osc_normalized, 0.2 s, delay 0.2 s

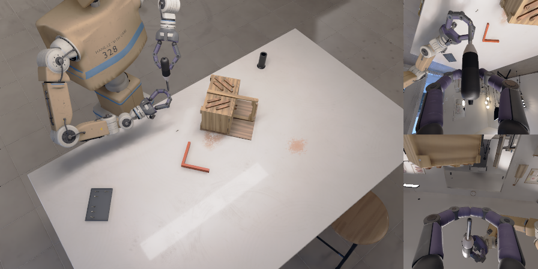R 361 -11 969, 44 87 21, -89 45 -1, 0, tips 0 -7 130, 0 5 131. L 358 -14 1144, 25 -57 -78, 91 41 -1, 28, tips 0 22 145, 0 -23 146. Base. Camera 996 -780 2135, -28 47 -84, 85 52 0

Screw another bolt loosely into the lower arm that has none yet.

[0.000, 0.000, 0.000, 0.000, 0.000, 0.000, 1.00, 0.000, 0.000, 0.000, 0.000, 0.000, 0.000, -0.003, 0.001, 0.000, -0.009, -0.004, -0.013, 0.79, 0.000, 0.000, 0.000, 0.000, 0.000, 0.000, 0.000, 0.000, 0.000]
